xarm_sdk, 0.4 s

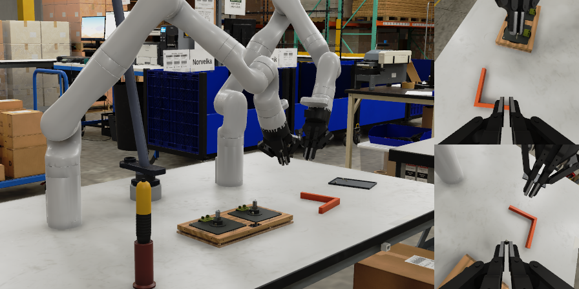R 404 194 927, -16 56 -81, 82 54 21, 6. L 377 359 916, 14 -50 -85, -96 -27 0, 8. Camera 1469 -1156 1275, -69 70 -18, 71 71 1
right.set_servo_cartesian([403.6, 193.5, 926.6, 165.4, -33.2, 131.5])
right.set_gripper_position(57)
left.set_servo_cartesian([377.2, 358.6, 915.6, 179.9, -31.4, -74.2])
left.set_gripper_position(80)

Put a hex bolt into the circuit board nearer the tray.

right.set_servo_cartesian([389.8, 151.1, 911.2, 158.5, -13.4, 166.3])
right.set_gripper_position(0)
left.set_servo_cartesian([364.1, 445.4, 893.1, 179.4, -22.6, -73.1])
left.set_gripper_position(90)
